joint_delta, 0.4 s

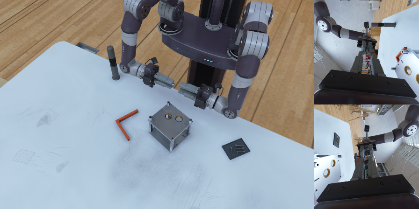R joints 9 27 55 86 -99 -92 92, 384 -14 1038, 0 100 -1, -17 1 99, 14. L joints 14 28 53 87 -103 -93 91, 381 45 1039, 1 -100 0, 17 0 -98, 24. Torso joints 744. Base. Camera 1017 290 1863, -50 -29 -81, -50 87 0

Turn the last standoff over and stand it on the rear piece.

R500501500499500500501495
